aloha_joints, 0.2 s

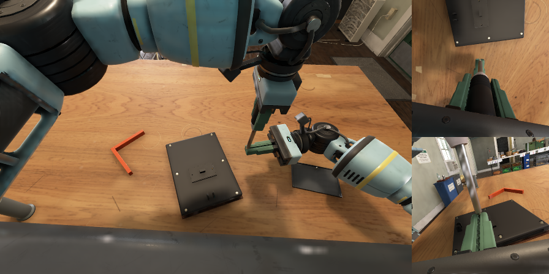R joints 66 46 -60 89 -34 63 -97, 453 -109 129, -18 98 -9, 98 18 0, 2. L joints 127 -4 -90 79 -79 92 -7, 452 -100 262, 0 1 -100, 100 1 0, 31. Torso joints 418. Base. Head 3 54. Camera 181 4 556, 59 3 -81, 5 -100 0
[2.211, -0.068, -1.565, 1.377, -1.383, 1.609, -0.116, 0.28, 1.153, 0.800, -1.045, 1.557, -0.588, 1.097, -1.694, 0.02, 0.418, 0.000, 0.000, 0.000, 0.051, 0.941]

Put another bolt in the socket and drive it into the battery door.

[2.202, -0.064, -1.570, 1.382, -1.386, 1.601, -0.116, 0.01, 1.151, 0.799, -1.042, 1.558, -0.581, 1.098, -1.697, 0.04, 0.418, 0.000, 0.000, 0.000, 0.051, 0.941]
